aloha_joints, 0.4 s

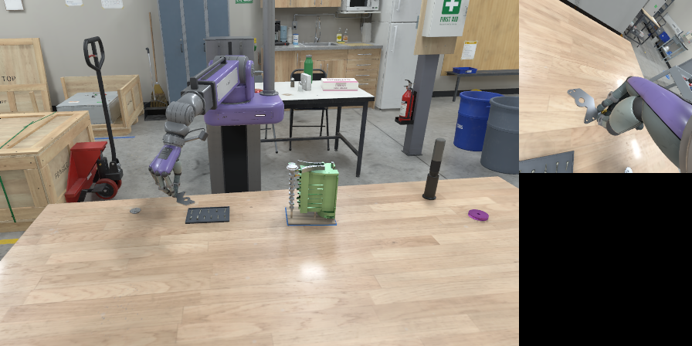R joints 18 85 60 -8 -54 18, 650 -200 162, -6 7 -100, 84 -54 -9, 2, tips 15 39 122, 24 57 122, 6 54 123, -8 29 69, -17 31 61. Torso joints 679. Base. Camera 1633 -29 659, -91 8 -42, 9 100 -1
[0.316, 1.484, 0.060, -0.139, -0.951, 0.315, 0.02, 0.015, 0.039, 0.122, 0.024, 0.057, 0.122, 0.006, 0.054, 0.123, -0.008, 0.029, 0.069, -0.017, 0.031, 0.061, 0.679, 0.000, 0.000, 0.000]

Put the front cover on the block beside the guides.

[0.250, 1.524, 0.041, 0.017, -0.974, 0.064, 0.00, 0.015, 0.046, 0.119, 0.023, 0.054, 0.120, 0.006, 0.051, 0.121, -0.008, 0.029, 0.068, -0.016, 0.031, 0.061, 0.679, 0.000, 0.000, 0.000]
